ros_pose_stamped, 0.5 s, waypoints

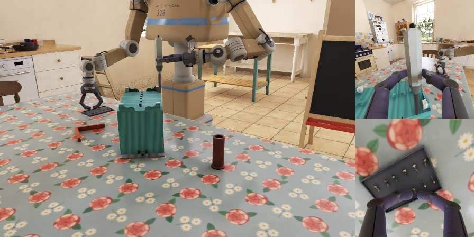R 392 -327 12, 0 1 -100, 83 -56 0, 8, tips 0 -12 130, 0 12 131. L 386 189 324, 52 -85 -6, -86 -52 0, 23, tips 0 20 145, 0 -19 146. Base. Camera 1268 1015 494, -72 -61 -33, -64 77 -1
right_pose: {position: {x: 0.3920, y: -0.3272, z: 0.0118}, orientation: {x: -0.884, y: -0.467, z: -0.003, w: 0.003}}
right_gripper: {position: 0.0076}
right_thumb: {thumb_x: 0.0000, thumb_y: -0.0122, thumb_z: 0.1299}
right_index: {index_x: 0.0000, index_y: 0.0120, index_z: 0.1305}
left_pose: {position: {x: 0.3861, y: 0.1888, z: 0.3242}, orientation: {x: 0.633, y: -0.358, z: 0.598, w: 0.336}}
left_gripper: {position: 0.0225}
left_thumb: {thumb_x: 0.0000, thumb_y: 0.0200, thumb_z: 0.1452}
left_index: {index_x: 0.0000, index_y: -0.0192, index_z: 0.1458}
base: {forward: 0.0000, left: 0.0000, turn_left: 0.000}

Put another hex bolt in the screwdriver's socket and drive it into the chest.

right_pose: {position: {x: 0.3922, y: -0.3262, z: 0.0065}, orientation: {x: -0.882, y: -0.471, z: -0.002, w: 0.003}}
right_gripper: {position: 0.0078}
right_thumb: {thumb_x: 0.0000, thumb_y: -0.0125, thumb_z: 0.1300}
right_index: {index_x: 0.0000, index_y: 0.0122, index_z: 0.1305}
left_pose: {position: {x: 0.3852, y: 0.1889, z: 0.3191}, orientation: {x: 0.637, y: -0.359, z: 0.594, w: 0.336}}
left_gripper: {position: 0.0078}
left_thumb: {thumb_x: 0.0000, thumb_y: -0.0058, thumb_z: 0.1324}
left_index: {index_x: 0.0000, index_y: 0.0190, index_z: 0.1248}
